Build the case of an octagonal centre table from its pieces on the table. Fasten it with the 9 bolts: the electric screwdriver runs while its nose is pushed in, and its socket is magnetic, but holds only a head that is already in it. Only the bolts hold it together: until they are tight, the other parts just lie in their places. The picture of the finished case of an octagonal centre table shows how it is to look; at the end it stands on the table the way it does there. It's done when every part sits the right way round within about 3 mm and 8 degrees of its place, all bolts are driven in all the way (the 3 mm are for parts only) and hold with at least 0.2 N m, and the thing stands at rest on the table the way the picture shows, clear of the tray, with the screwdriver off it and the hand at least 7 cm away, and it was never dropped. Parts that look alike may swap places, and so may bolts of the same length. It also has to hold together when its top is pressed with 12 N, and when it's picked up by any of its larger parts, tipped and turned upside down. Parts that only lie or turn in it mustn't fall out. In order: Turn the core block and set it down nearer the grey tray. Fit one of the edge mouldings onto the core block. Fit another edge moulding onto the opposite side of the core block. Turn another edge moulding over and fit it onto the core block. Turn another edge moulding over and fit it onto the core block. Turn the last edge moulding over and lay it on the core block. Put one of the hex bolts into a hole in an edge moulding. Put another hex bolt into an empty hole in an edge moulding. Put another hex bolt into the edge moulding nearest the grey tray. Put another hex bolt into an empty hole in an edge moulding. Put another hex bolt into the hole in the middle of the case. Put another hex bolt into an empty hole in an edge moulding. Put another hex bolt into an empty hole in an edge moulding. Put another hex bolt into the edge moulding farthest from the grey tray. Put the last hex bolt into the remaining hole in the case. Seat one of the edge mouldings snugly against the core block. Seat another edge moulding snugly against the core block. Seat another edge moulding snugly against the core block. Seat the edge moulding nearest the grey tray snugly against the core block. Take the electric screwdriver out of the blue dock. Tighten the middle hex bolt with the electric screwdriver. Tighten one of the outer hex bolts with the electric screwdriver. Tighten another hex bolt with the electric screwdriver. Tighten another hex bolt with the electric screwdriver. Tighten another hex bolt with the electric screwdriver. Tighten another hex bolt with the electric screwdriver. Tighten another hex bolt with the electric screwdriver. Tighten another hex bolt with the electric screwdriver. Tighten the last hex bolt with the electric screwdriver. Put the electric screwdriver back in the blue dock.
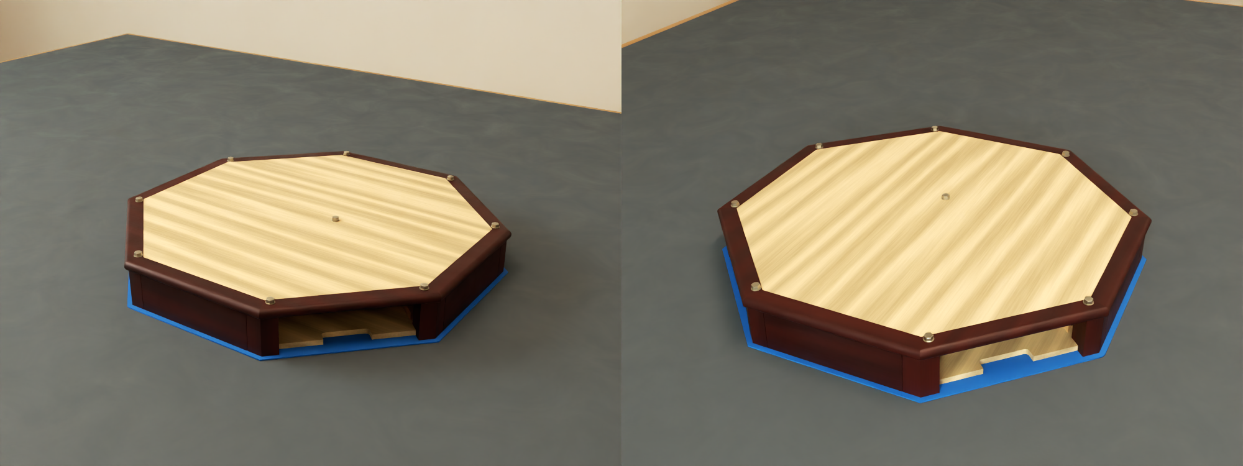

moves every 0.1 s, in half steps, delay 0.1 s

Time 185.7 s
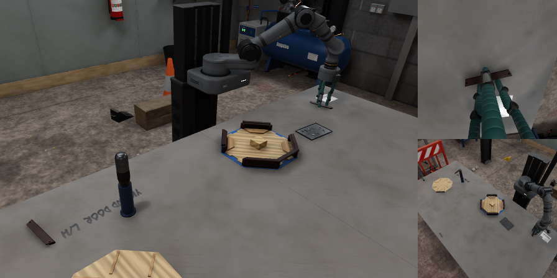C531 R660676639500600500401500516037e613567636

hold
hold
hold
hold
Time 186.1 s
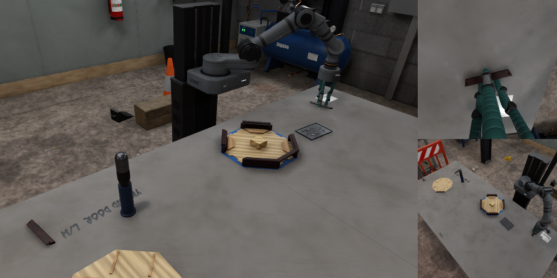C531 R660676639500600500401500517032e613567636

hold
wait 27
R500494500
R500480500
R498466502500498500500
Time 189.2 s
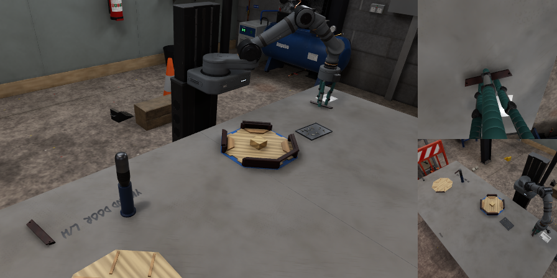C531 R660675639500600500401500517032e612567636

R494458506
R487466511500482502500
R479482518500450502500
R476496522500424500500
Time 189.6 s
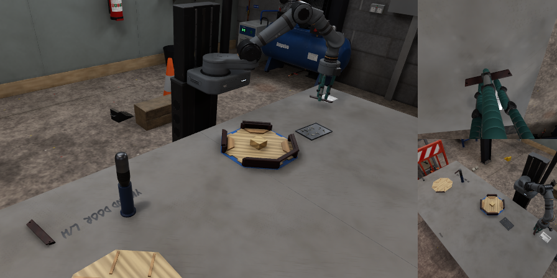C531 R658668641500600500400500505032e609562637

R474502526500412500500
R472504526500408502500
R472504526500406502500
R472504526500408500500
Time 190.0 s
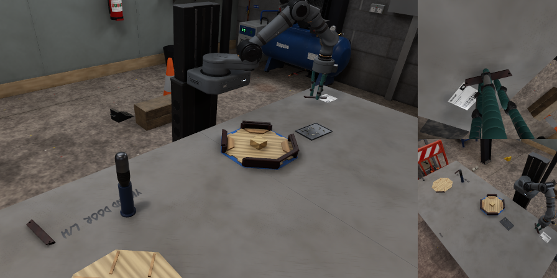C531 R652668646499600499419499442032e606559639

R472504524500408500500
R472504524500406502500
R472504526500406502500
R470502526502408502500
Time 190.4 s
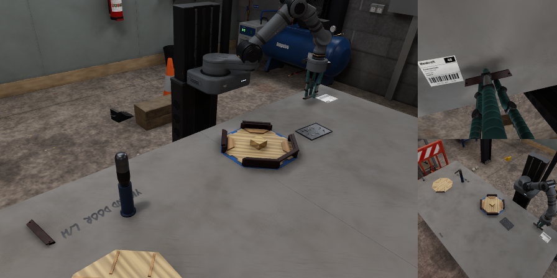C531 R646669652500600499477499403032e603557641

R470502526502408502500
R470504524500406500500
R472504526500406500500
R472502526500408502500
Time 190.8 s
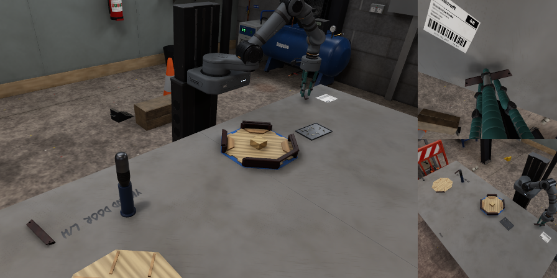C531 R639670657500600499546499411032e599555643

R472502524500408502500
R476508522500418500500
R481516515500438500500
R489522509500462502500
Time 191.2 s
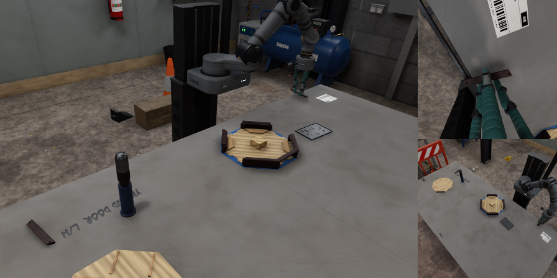C531 R633671663500600499590500456032e596555645

R494522504
R500518502502496500500
R500514500
R500510500
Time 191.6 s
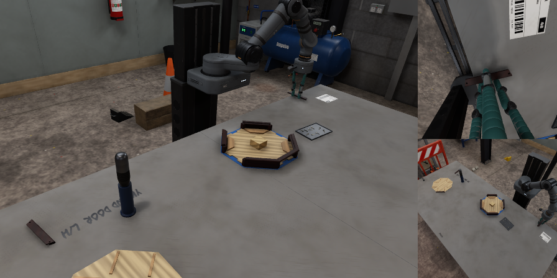C531 R633675663499600500595501468032e598557647

hold
hold
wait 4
R500500500500500500507
hold
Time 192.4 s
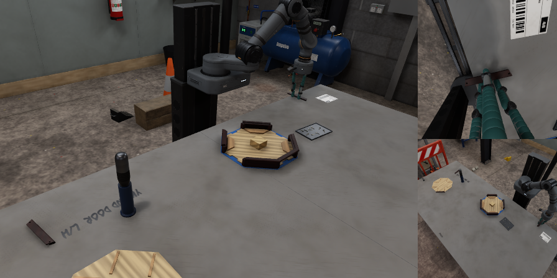C531 R633676663499600500595500468032e598557647

R500500500500500500515
R500500500500500500507
R500500500500500500508
R500496500
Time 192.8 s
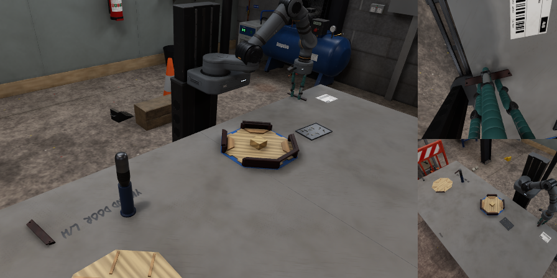C531 R633676663500600500595500468039e598557647

R500486500
R500470500
R500452500498500498500
R498450502494496494500
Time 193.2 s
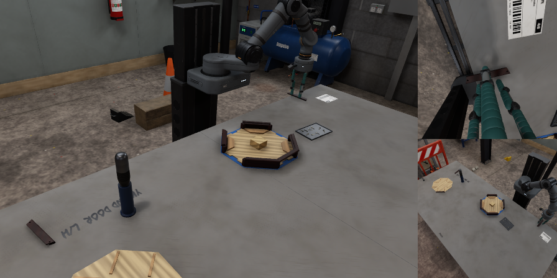C531 R633671663500600500595500467046e597556646

R492462507487490491500
R487480513475480484503
R483494519464472477497
R480502524456468475500
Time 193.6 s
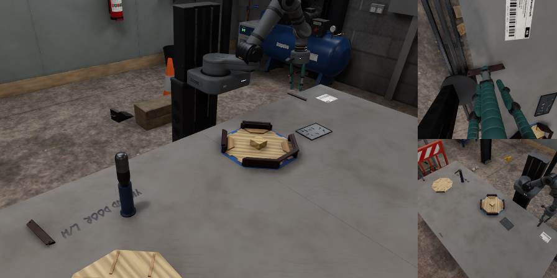C531 R631664665510599487597487479049e589550649

R480504524452468475492
R482504523450468476500
R482502523450470478500
R480502524448472480500
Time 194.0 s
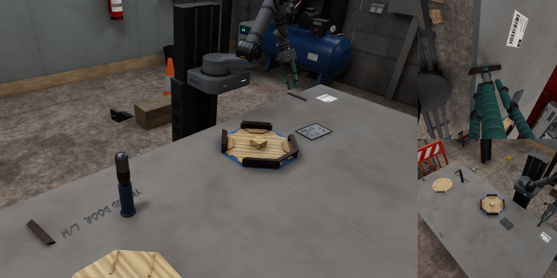C531 R627665670533585460594468510040e582553669

R480502526445474482500
R480502526443476484500
R478500526443478486496
R478500524441480486500
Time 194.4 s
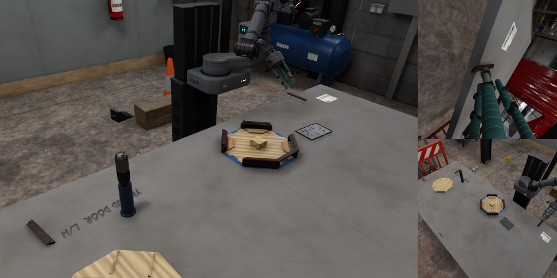C531 R622665675552559438585468541040e575565695

R478500524441482488495
R478500524441486490500
R478500524441492490500
R483508519447494492500
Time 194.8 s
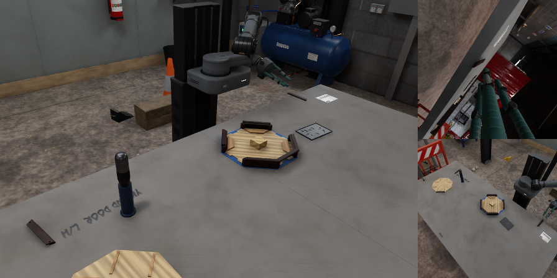C531 R618664681563524426577485562035e567587717

R491520511460496495500
R500532496474498496503
R509540487486498499503
R513542485494498500503
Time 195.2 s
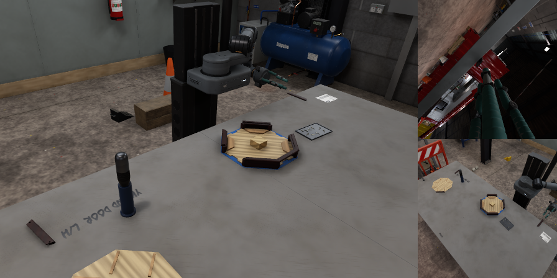C531 R616670682565501424576499565039e564610726

R513540485498498500496
R507528489
R504512496
hold
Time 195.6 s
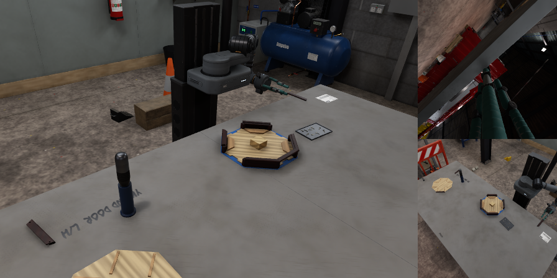C531 R618677680566499425575500566034e566620725

hold
hold
hold
hold
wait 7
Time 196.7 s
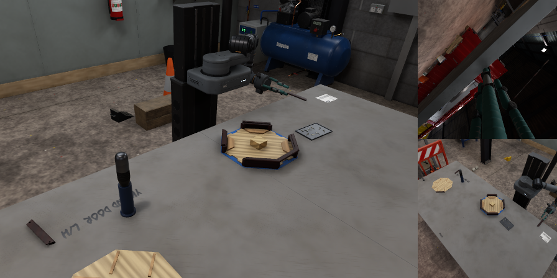C531 R618677680566499425575500566034e566619725

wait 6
R502502498
R505508490500502500500
R511512483500504500500
R515508481
R515502481
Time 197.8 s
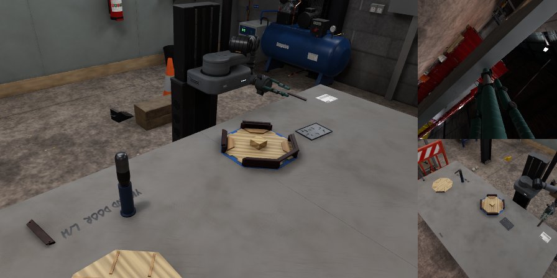C531 R620678677564499424576500564034e568621724

R513500483
R509500487
hold
R502500500
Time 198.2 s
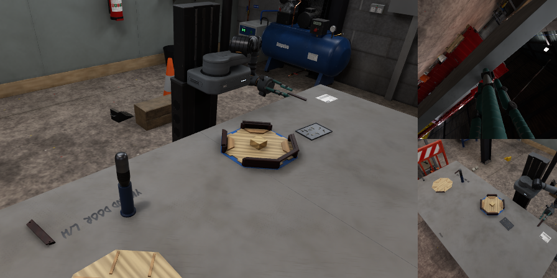C531 R622678674564499424576500564034e571621722

hold
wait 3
R500500500500500500472
hold
hold
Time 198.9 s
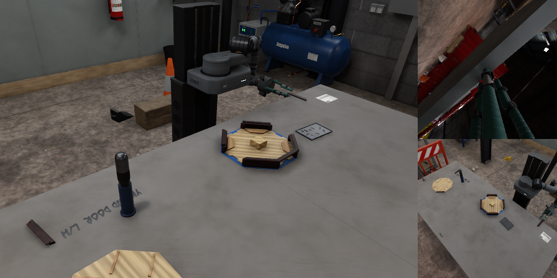C531 R622678674565499424576500565031e571621722

hold
hold
hold
hold
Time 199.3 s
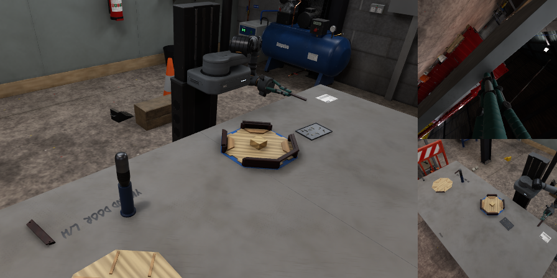C531 R622678674565499424576500565011e571621722

hold
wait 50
R500490500
R500478500
R500474500502500498500
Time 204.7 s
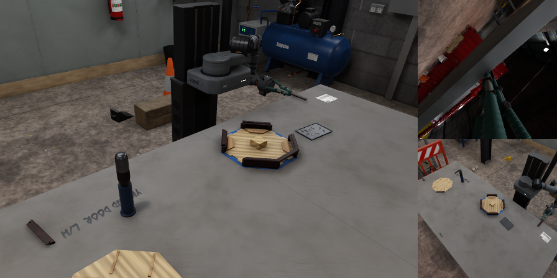C531 R622677674565499424576500565011e571620722

R500476498506502494500
R500482500517502481500
R500490500529500462500
R500498500542500447500
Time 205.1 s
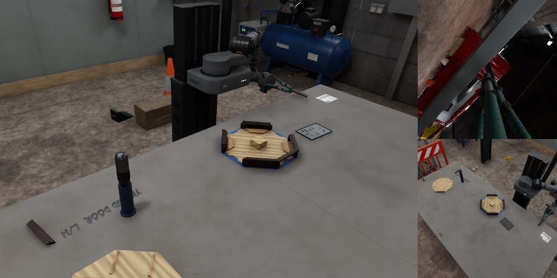C531 R623672674564500423576486564011e572615722

R500500500553500436500
R500500500559500432500
R500500500559500430500
R500500500559500430500
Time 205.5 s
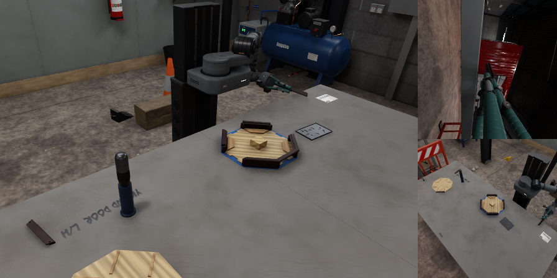C531 R622672674564500423555430546011e571615719

R500500500559500430500
R500500500559500430500
R500500500559500430500
R502500500557500430500
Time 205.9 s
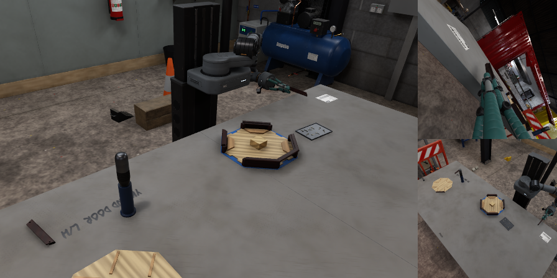C531 R622672674564500423507400506011e571616716

R502500498557500430500
R500502500559500430500
R498500500559500430500
R500500500559500430500
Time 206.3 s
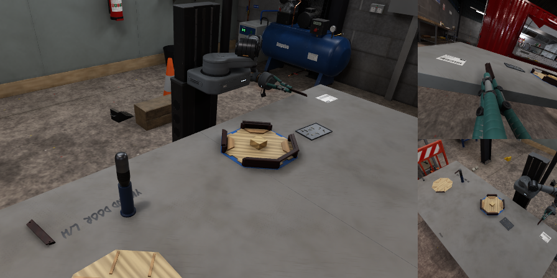C531 R622673674564500423456418464011e570618711

R502500500559498430500
R500500500555500432500
R500500500553500436500
R500506500542500449500
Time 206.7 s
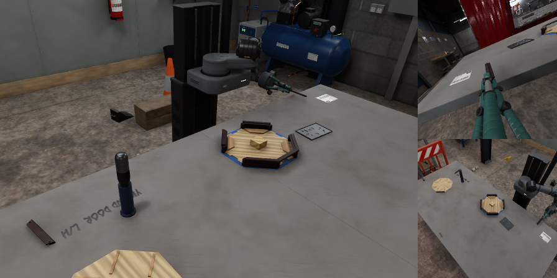C531 R622673674564500423426472439011e569620706

R500514498526500468500
R500520500511500485500
R500526502
R500520502
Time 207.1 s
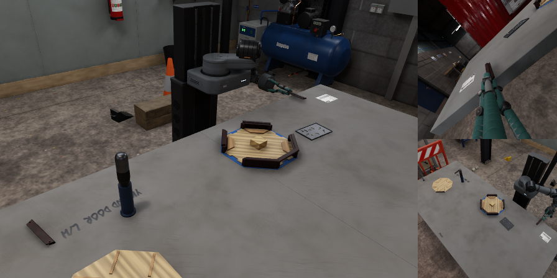C531 R622676674564500423423500436011e569624703

R500508500500498500500
hold
hold
hold
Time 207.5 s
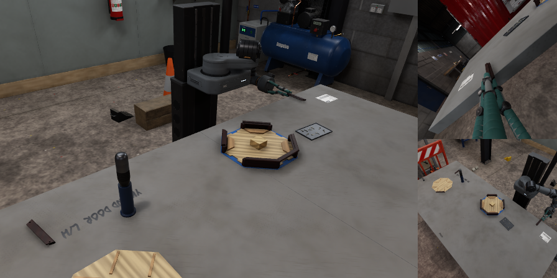C531 R622678674565500424424500435011e569626703

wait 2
R500502500
R500504500
R502504500
R502504500
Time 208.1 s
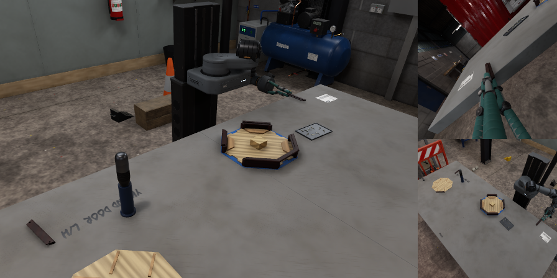C531 R622678674565499424424500435011e569627703

R500506500
R500506500
R500500500
hold
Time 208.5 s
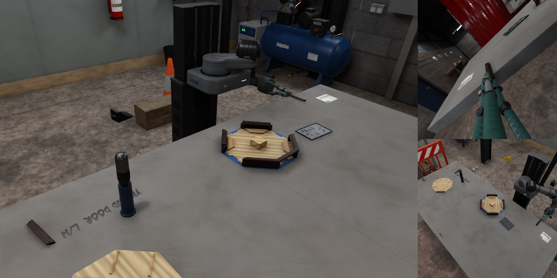C531 R623679674565499424424500435011e569628704

hold
hold
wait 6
R500500500500500500508
hold
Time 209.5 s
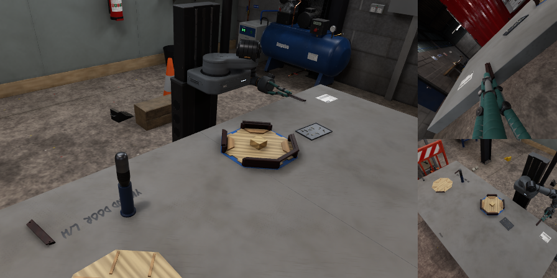C531 R623679674565500424424500435011e569628703

R500500500500500500515
R500500500500500500508
hold
hold
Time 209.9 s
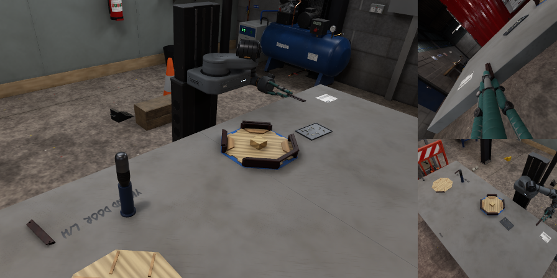C531 R623679674565500424424500435024e569628703

R500500500500500500510
hold
hold
hold
